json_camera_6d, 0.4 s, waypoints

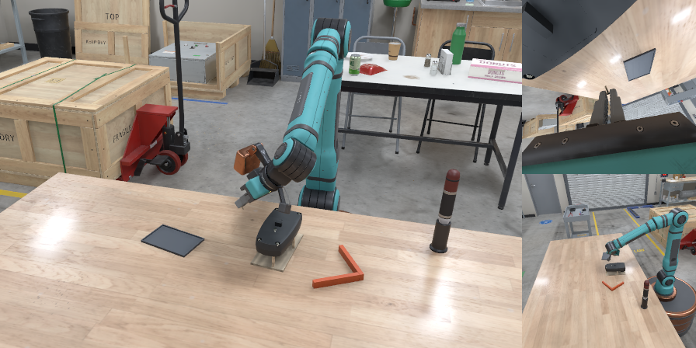R -52 76 1338, -59 48 64, -60 26 -75, 6. Camera 787, 1 -90 -44
{"arm": {"position": [-0.052, 0.076, 1.338], "rotation": [0.533, 0.835, -0.137, -0.603, 0.261, -0.754], "gripper": 0.006}}

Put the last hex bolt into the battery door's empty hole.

{"arm": {"position": [0.015, 0.075, 1.331], "rotation": [0.405, 0.889, 0.212, -0.180, 0.306, -0.935], "gripper": 0.000}}
